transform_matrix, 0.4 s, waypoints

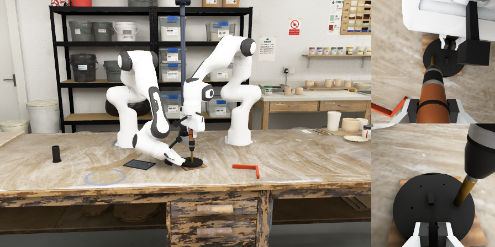R 451 -38 39, -26 85 -46, 96 29 0, 10. L 473 14 184, -1 0 -100, -91 -41 0, 32. Camera 2013 -113 618, -97 6 -24, 6 100 0
right matrix: -0.135 0.957 -0.258 0.451 0.445 0.291 0.847 -0.038 0.885 0.000 -0.465 0.039; gripper: 0.010
left matrix: 0.408 -0.913 -0.006 0.473 -0.913 -0.408 0.004 0.014 -0.006 0.004 -1.000 0.184; gripper: 0.032

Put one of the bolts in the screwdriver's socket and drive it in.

right matrix: -0.135 0.957 -0.257 0.451 0.444 0.290 0.848 -0.037 0.886 0.001 -0.464 0.036
left matrix: 0.407 -0.913 0.003 0.473 -0.913 -0.407 -0.001 0.015 0.002 -0.002 -1.000 0.179; gripper: 0.000
